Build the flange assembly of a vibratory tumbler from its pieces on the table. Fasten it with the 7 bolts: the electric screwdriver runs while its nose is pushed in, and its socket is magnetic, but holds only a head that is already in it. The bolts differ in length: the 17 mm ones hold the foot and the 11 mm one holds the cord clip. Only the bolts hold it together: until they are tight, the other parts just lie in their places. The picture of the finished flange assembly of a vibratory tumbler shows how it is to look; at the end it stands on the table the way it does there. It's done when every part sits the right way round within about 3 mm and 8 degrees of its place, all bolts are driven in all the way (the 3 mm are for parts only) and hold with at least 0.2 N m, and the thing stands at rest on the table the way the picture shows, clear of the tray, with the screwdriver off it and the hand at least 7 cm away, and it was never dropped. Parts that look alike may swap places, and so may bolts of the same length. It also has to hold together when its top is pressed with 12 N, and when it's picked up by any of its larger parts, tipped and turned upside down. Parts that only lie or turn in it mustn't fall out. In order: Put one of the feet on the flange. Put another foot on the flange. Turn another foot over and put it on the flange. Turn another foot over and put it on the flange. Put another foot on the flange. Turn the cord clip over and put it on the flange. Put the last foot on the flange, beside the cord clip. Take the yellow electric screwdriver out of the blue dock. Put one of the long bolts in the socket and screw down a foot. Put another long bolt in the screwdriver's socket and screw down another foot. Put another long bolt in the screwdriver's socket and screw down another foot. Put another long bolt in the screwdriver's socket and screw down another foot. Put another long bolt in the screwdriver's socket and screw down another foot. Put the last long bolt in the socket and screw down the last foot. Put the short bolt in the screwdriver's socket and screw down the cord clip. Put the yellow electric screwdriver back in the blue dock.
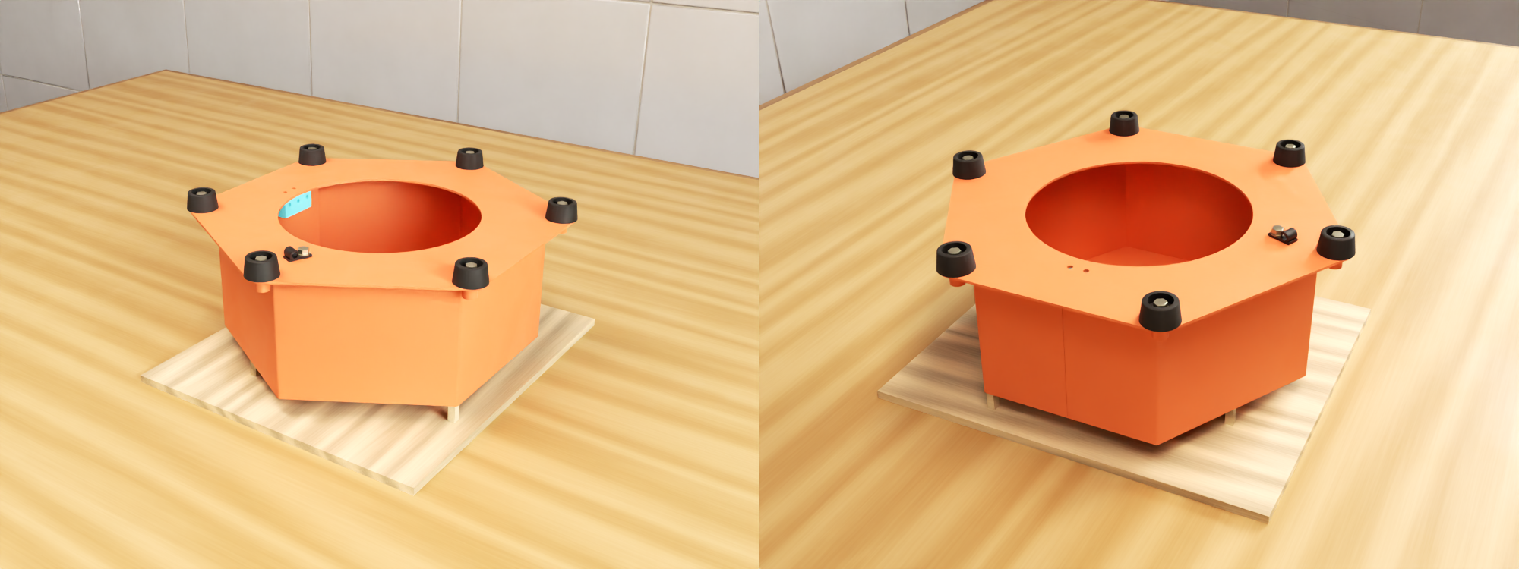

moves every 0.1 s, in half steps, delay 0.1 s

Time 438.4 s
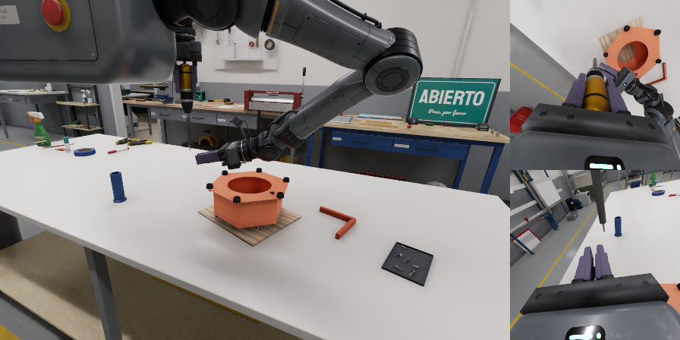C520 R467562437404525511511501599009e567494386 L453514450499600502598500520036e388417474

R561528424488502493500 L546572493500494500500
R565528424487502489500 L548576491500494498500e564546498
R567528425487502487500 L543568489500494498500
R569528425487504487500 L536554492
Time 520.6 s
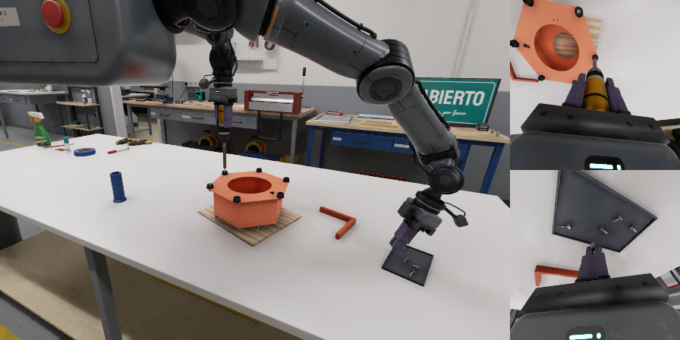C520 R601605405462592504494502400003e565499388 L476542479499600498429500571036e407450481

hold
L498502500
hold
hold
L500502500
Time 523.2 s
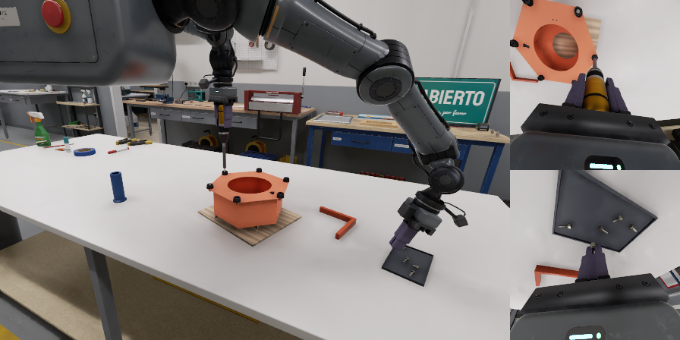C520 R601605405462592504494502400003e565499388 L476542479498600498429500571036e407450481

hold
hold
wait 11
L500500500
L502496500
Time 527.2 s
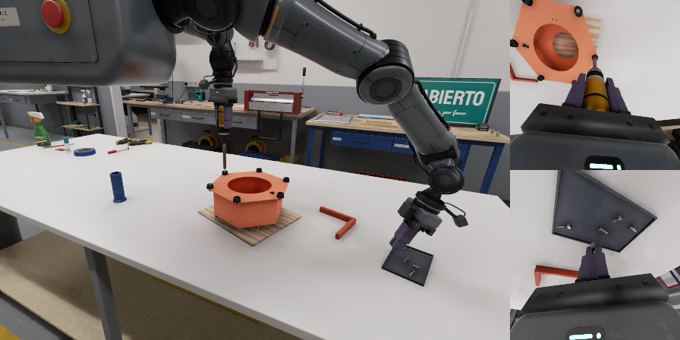C520 R601605405462592504494502400003e565499388 L476543479499600498429500571036e407451481

L500506500
L500506500
L500504500
L502504500
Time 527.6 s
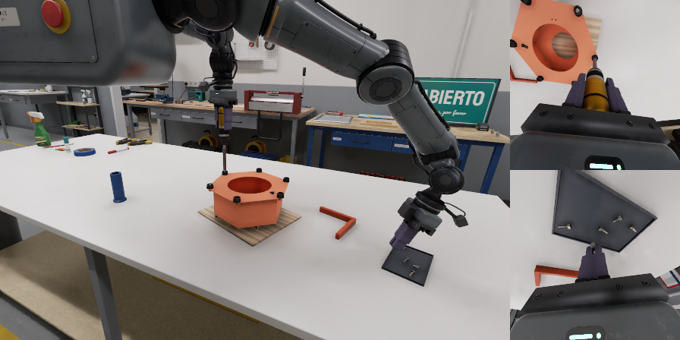C520 R601605405462592504494502400003e565499388 L476544479499600498429500571036e407451481

hold
hold
hold
hold
L500500500
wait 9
L498500498
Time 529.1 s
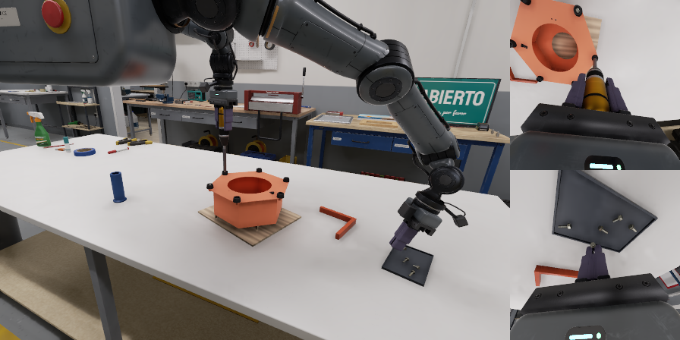C520 R601605405462592504494502400003e565499388 L477545479498600498429500571036e407452481

hold
L496500498
L496500498
hold
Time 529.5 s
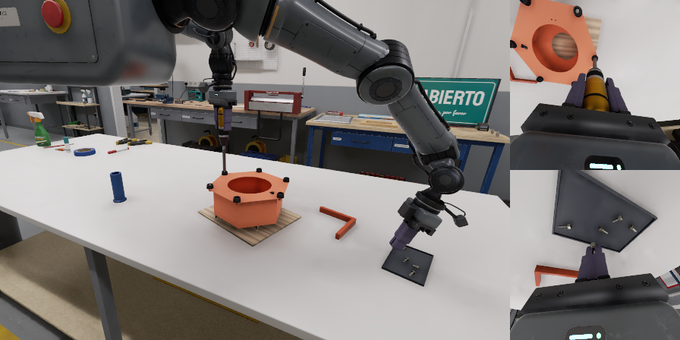C520 R601605405462592504494502400003e565499388 L476545479499600498429501571036e407452482

L498498498
Le502494498
hold
hold
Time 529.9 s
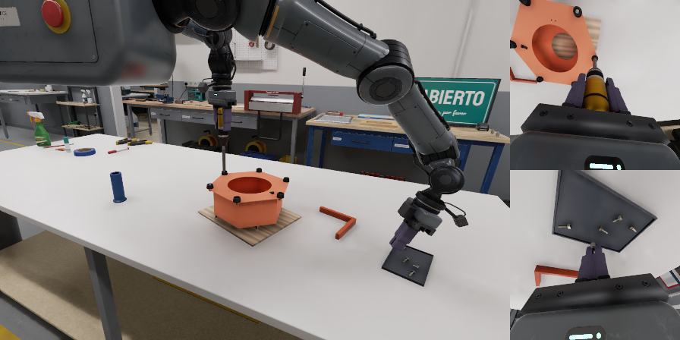C520 R601605405462592504494502400003e565499388 L476545479499600498429501571036e406451482

hold
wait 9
L500500500
L502500502
L504500502
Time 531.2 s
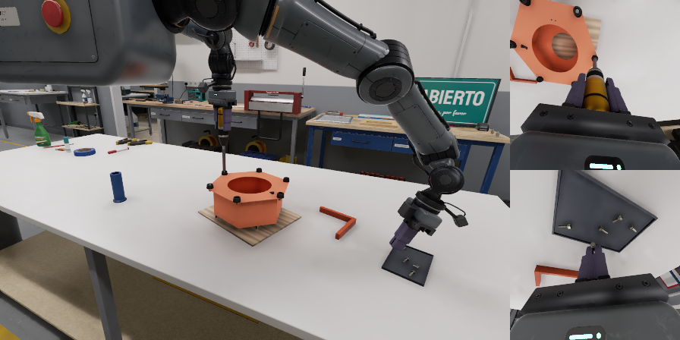C520 R601605405462592504494502400003e565499388 L476545479499600498429500571036e406451482

L502502502
hold
L500504500
L500506500
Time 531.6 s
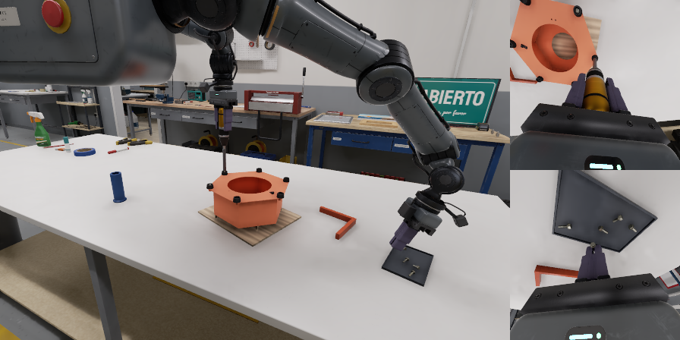C520 R601605405462592504494502400003e565499388 L476545479498600498429500571036e407451481

L500506500
hold
L498506498
hold
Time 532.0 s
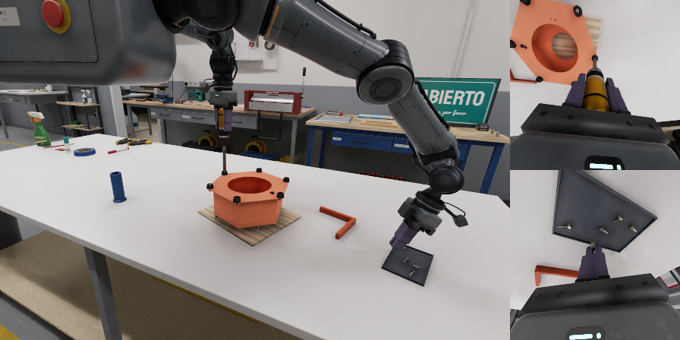C520 R601605405462592504494502400003e565499388 L476545479498600498429500571036e407452481

L500506500
L500506500
hold
hold
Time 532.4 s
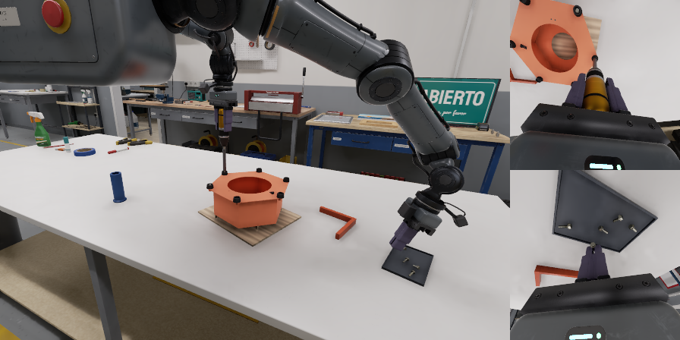C520 R601605405462592504494502400003e565499388 L476546479498600498429500571036e407452481

L500508500
hold
hold
L500506500
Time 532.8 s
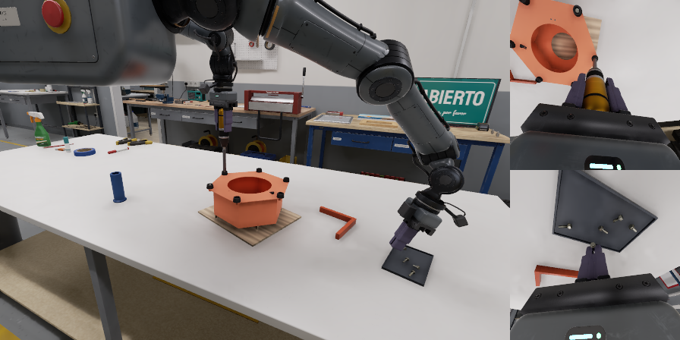C520 R601605405462592504494502400003e565499388 L476546479498600498429500571036e407452481

L498508500
hold
L500508500
L500508500
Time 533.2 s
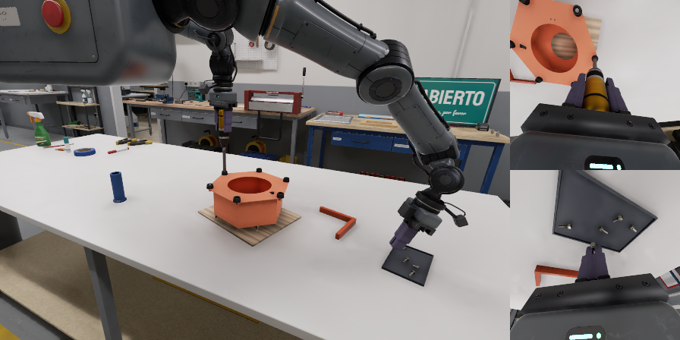C520 R601605405462592504494502400003e565499388 L476546479498600498429501571036e407452481

L500508500
L500508500
hold
L500508500
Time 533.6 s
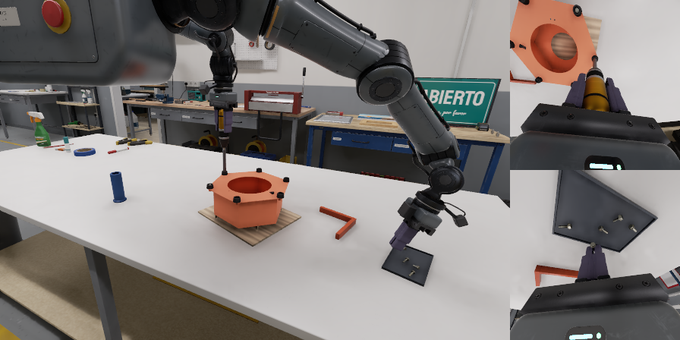C520 R601605405462592504494502400003e565499388 L476547479498600498429500571036e408452481

hold
L500508500
hold
L500508500
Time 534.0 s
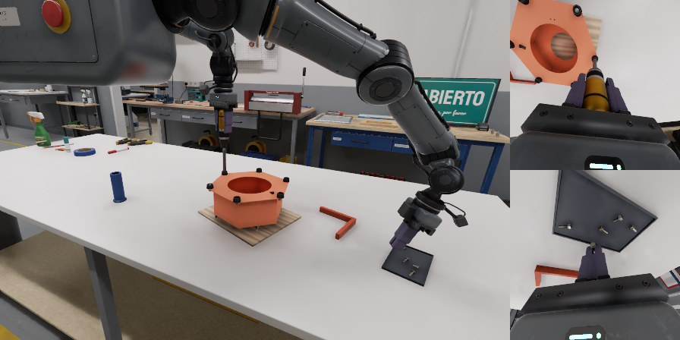C520 R601605405462592504494502400003e565499388 L476547479498600498429500571036e408453481

hold
L500510500
hold
hold
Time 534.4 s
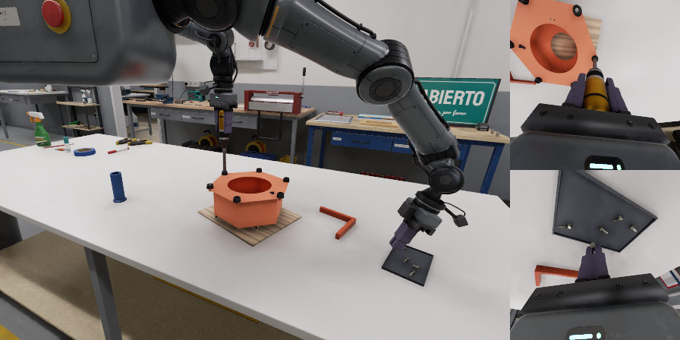C520 R601605405462592504494502400003e565499388 L476547479498600497429500571036e408453481

hold
hold
hold
hold
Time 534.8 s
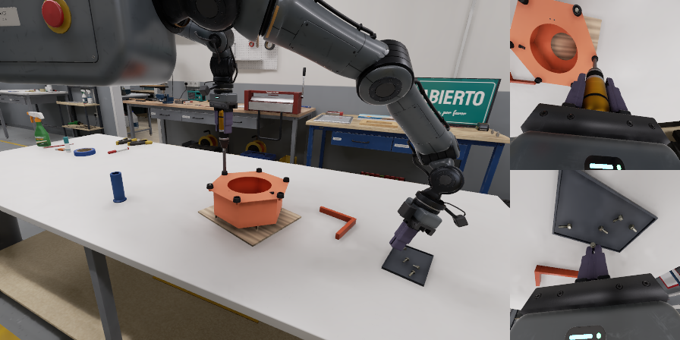C520 R601605405462592504494502400003e565499388 L476547479498600498429500571036e408453481

hold
hold
hold
hold
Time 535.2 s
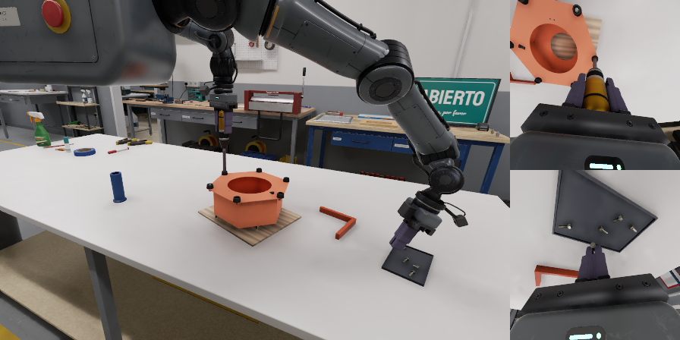C520 R601605405462592504494502400003e565499388 L476547479498600498429500571036e408453481

hold
hold
hold
hold
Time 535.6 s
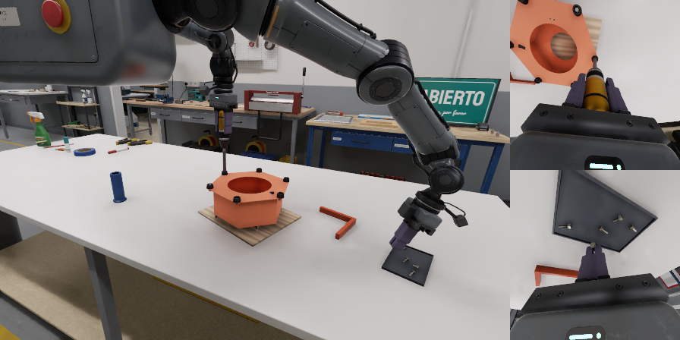C520 R601605405462592504494502400003e565499388 L476547479498600498429500571036e408453481

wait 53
R498498500 L498504500
R488484501502494500500 L498488500
R478466503504488502500 L498470498500502500500
R466442508508480503500 L493446490500512500500
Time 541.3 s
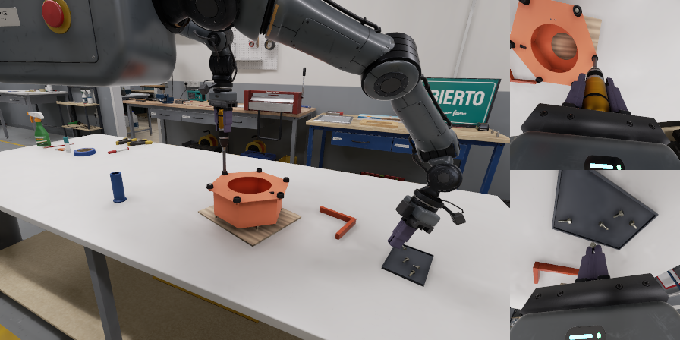C520 R599602405462592504498503400003e566496385 L476546479499600498429501571036e407452481

R455426517512472505500 L489428483500528500500e482444493
R447414517514470507500 L478438469500548500500
R441410516515468509500 L471458456500562500500
R443410516515468509500 L467468450500568500500
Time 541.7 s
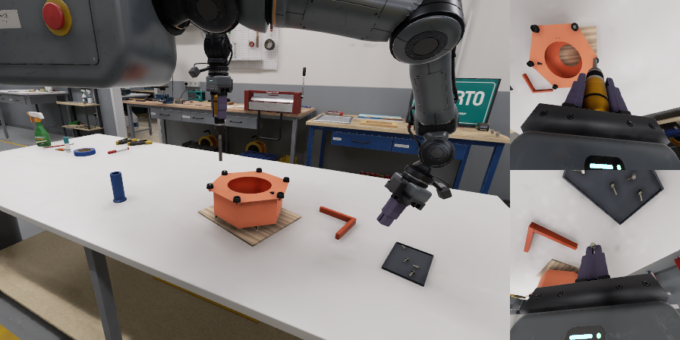C520 R589585408458591504518512402003e570480371 L472533474498600498452501587036e403443481

R447412519514468507500 L467468452500570500500e476458496
R445412520517468509500 L467466454500570500500
R437418516519464509500 L467468454500570500500
R421442521525456510500 L467470452500570500500e477460489
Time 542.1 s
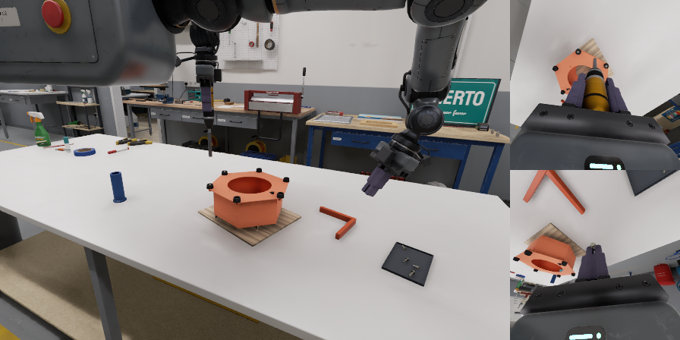C520 R577566412453588504540525412003e570468361 L463526464498600500503500600036e397434480

R410466530529448512500 L465468452500570500500
R400484535533446514500 L465468452500570500500
R398494533535446514500 L467468454500568502500
R396498531537446512500 L471470454500564502500e483466483
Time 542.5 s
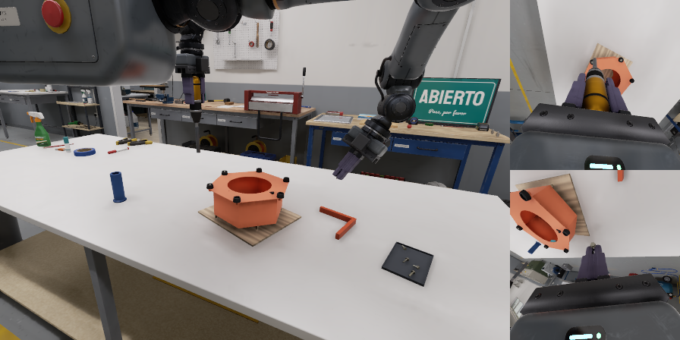C520 R557559417444583502567547442003e569464357 L455520454499600501555500584036e392426478

R394500531539446511500 L473476458498560500500
R392500531539448511500 L478494467498546500500
R394498531541450513500 L485510479500532500500
R398496531543450513500 L493518488500516500500
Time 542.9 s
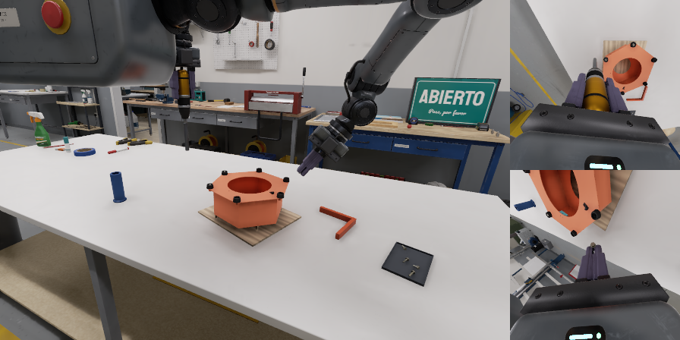C520 R534559422437577501577563489003e569466359 L450517447499600502583500556036e388421476

R398496529543450511500 L498520496
R398496529545452511500 L498512500
R398496529547454513500
R400496529547454513500 L500498500
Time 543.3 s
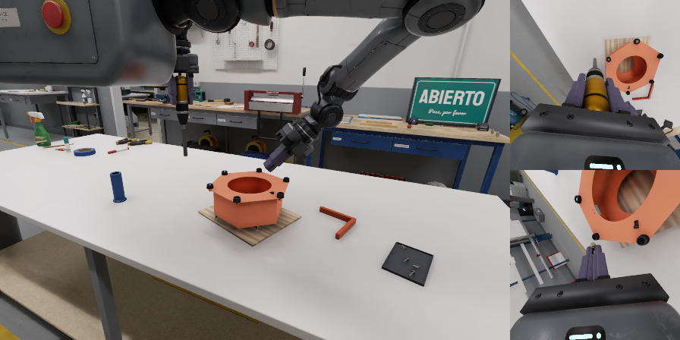C520 R512559428429571501565565539003e570471365 L449520446499600502586500552036e390422476

R402496530547456513500
R400496531549458513500
R398498529549458511500e497542552
R398498529551460511500 Le500494496
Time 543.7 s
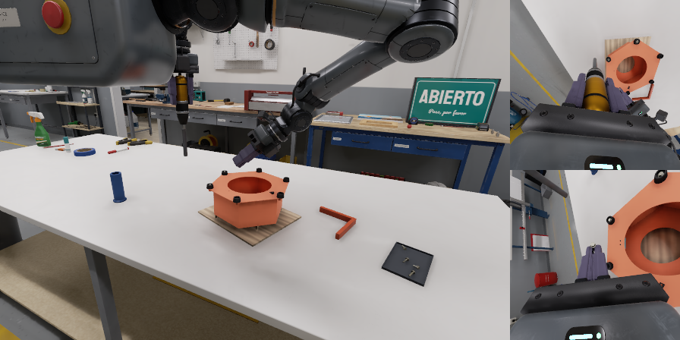C520 R491559434423563500539547579003e571480373 L449520446499600502585500552036e390422476

R400498531553462513500
R404506528551464513500
R410514528547468511500
R425520525537476508500
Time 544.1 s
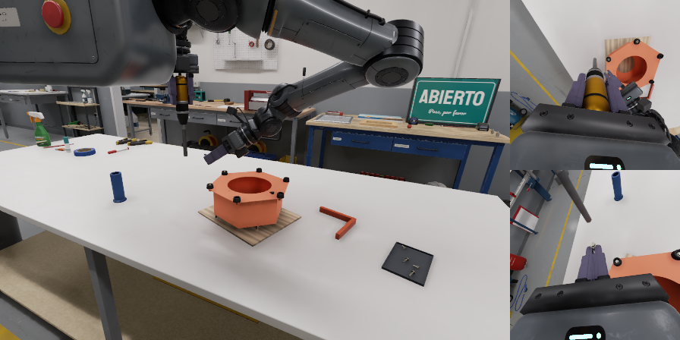C520 R470561441417556500510514599003e568491387 L449520446499600501585500552036e390422476

R443524516526482506500
R460522509514490503500
R474516504
R488508501502500500500
